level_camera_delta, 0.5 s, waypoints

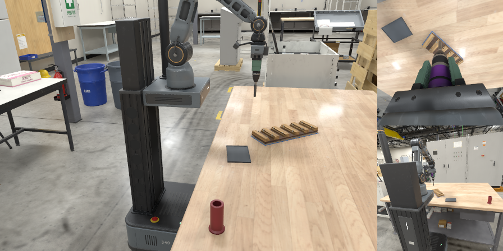R 305 288 1377, 0 100 0, 27 0 96, 36. Base. Camera 616, -1 38 92, 100 3 0

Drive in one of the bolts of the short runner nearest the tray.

R502500499500501500490 B519500492
